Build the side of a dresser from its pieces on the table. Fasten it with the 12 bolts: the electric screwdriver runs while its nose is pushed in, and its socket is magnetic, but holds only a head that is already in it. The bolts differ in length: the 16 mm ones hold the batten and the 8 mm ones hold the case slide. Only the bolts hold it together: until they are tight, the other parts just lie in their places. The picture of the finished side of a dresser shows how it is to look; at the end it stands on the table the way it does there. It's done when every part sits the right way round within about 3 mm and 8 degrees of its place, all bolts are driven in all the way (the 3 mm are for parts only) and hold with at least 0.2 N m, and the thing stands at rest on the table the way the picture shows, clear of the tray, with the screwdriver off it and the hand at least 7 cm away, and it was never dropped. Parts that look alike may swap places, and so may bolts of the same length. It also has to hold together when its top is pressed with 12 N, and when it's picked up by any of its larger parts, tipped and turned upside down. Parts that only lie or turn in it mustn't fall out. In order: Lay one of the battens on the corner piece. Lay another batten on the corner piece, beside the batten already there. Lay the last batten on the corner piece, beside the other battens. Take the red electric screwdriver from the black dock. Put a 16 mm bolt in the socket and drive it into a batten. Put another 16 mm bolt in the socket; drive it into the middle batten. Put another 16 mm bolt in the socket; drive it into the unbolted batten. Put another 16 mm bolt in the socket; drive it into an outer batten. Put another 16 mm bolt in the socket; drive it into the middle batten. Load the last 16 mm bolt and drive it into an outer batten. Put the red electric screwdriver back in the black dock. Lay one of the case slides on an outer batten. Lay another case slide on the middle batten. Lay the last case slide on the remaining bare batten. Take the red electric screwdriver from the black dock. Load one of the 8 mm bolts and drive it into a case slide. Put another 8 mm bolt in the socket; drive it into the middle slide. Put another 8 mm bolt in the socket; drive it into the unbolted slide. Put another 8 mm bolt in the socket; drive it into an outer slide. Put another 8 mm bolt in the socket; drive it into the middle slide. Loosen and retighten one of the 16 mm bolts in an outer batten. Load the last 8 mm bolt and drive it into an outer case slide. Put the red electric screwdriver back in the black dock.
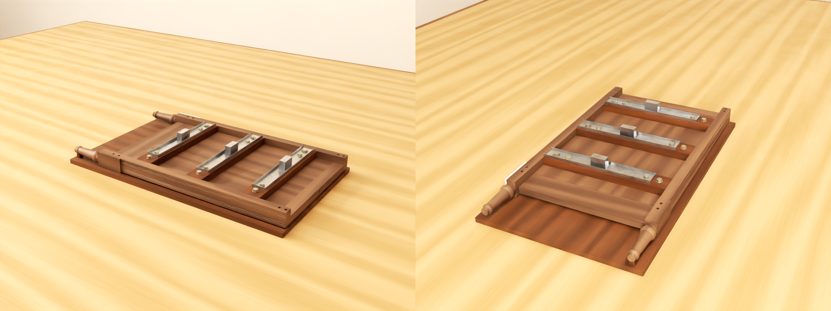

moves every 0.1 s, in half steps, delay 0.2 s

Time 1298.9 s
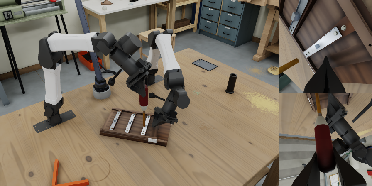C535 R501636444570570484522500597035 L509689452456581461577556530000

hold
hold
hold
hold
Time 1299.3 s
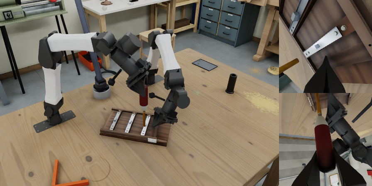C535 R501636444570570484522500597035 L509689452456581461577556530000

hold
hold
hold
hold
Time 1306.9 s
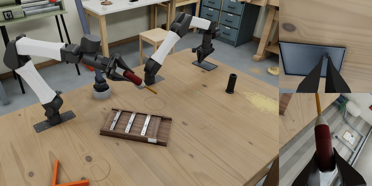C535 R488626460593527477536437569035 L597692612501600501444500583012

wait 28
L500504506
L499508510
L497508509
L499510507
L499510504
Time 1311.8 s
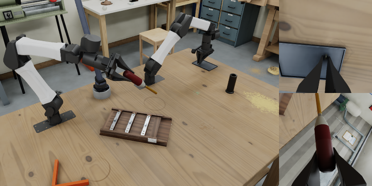C535 R488626460593527477536437569035 L597694614501600501445500583012

L500502500501500501497
hold
hold
hold
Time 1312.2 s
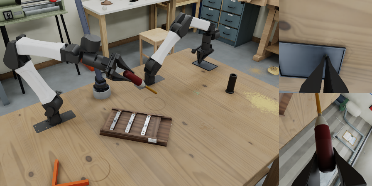C535 R488626460593527477536437569035 L597694614501600501444500583006

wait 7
L499500501
L499494501
L501490501500508500500
L500488500501528501500
L500488500500554503500
L501492499500580503500
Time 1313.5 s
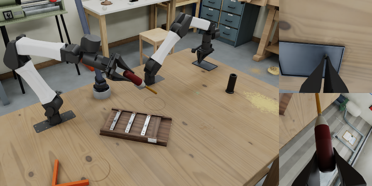C535 R488626460593527477536437569035 L597693614501600501447500585006

L504494499500596503500
L504496499500606503500
L504498499500612503500
L506498497500616503500
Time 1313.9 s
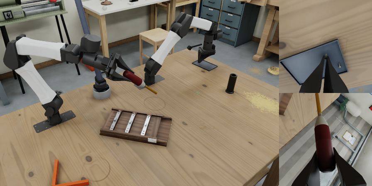C535 R488626460593527477536437569035 L597692614501600501497499600006

L506500497500610503500
L503506497500592503500
L500510497500568503500
L500512500499540501500
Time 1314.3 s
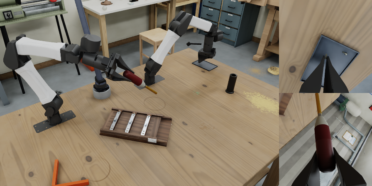C535 R488626460593527477536437569035 L598691614502600500565498576006

L501510501500516500500
L501506499
L500502500
hold
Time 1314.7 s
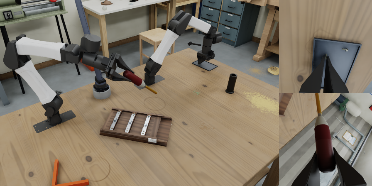C535 R488626460593527477536437569035 L598693613502600500581499559006

L501500501500500500505
hold
hold
hold
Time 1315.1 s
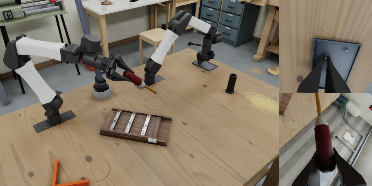C535 R488626460593527477536437569035 L598694614502600500581498559011

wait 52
L500500500
L500496500
L500490500500498500500
L497484500501492499500
L492478500501478499500
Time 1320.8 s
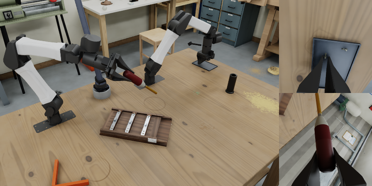C535 R488626460593527477535437569035 L598693614502600500581498559011

L484478499501456499500
L476484496500434497500
L467490493500410497500
L466496489500394497500
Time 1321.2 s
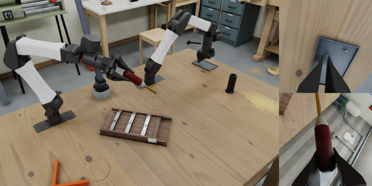C535 R488626460593527477535437569035 L596690613502600501568498573011

L470496485500386497500
L479498482499386496500
L486500483500384494500
L493500482500382497500
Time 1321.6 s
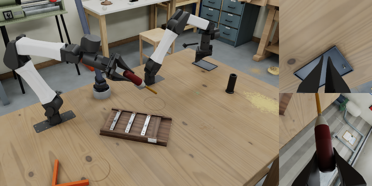C535 R488626460593527477535437569035 L590689611502600501506499600011

L500498483500384497500
L507498487500386497500
L511498494501384496500
L516498501501384496500
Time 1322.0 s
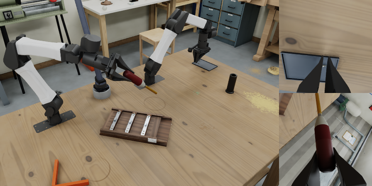C535 R488626460593527477535437569035 L590688608501600501435500576011

L520500508500384497500
L523500517500386497500
L520502525501388496500
L516504529501398496500
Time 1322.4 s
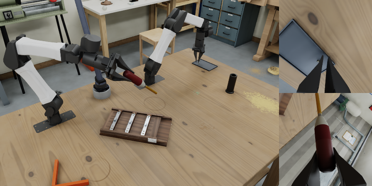C535 R488626460593527477535437569035 L593688608500600500400500510011

L512508528500418497500
L509510525500440497500
L506510517500464497500
L504510510501482499500
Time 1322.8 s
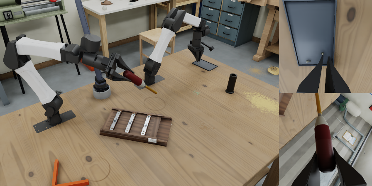C535 R488626460593527477535437569035 L596689614500600500414500450011

L501506504500494500500
hold
hold
hold
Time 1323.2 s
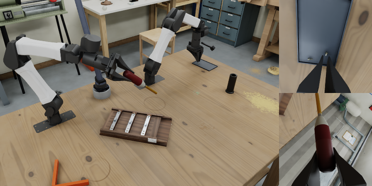C535 R488626460593527477535437569035 L596690615501600500420501440011

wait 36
L500504500
L497512503
L496518504
L497516503
L500512503
L501510501
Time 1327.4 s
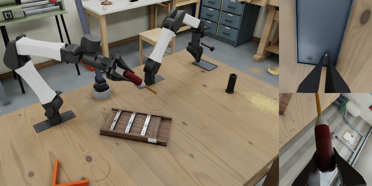C535 R488626460593527477535437569035 L596692615501600500420501440011

L500510500
hold
hold
hold
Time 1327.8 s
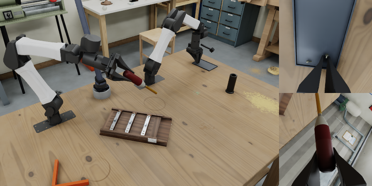C535 R488626460593527477535437569035 L596694616501600500420501440011

hold
hold
hold
hold
L499504501
hold
L499502501
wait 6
L499504501501500501495
hold
L501502504501500499500
L501502504501500499497
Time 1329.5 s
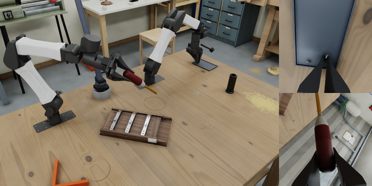C535 R488626460593527477535437569035 L595694615500600499420500440003

hold
L501504504503500500504
hold
R500500500500500500500 L500500500500500500500
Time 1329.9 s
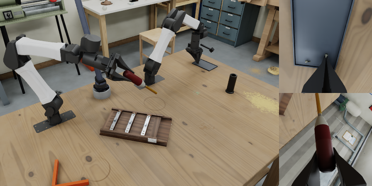C535 R488626460593527477535437569035 L595694615500600499420500440002

hold
hold
hold
hold
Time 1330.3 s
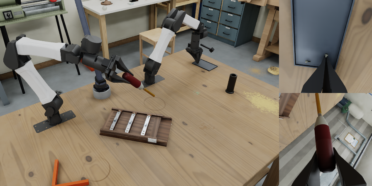C535 R487630460592533477539440569035 L595694615501600499420500440002

hold
hold
L499500501500500500497
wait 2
L500500500500500500507
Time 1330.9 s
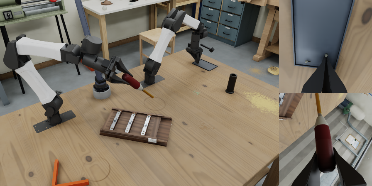C535 R487630460591533477539440569035 L595694615501600499420500440002

hold
hold
hold
hold
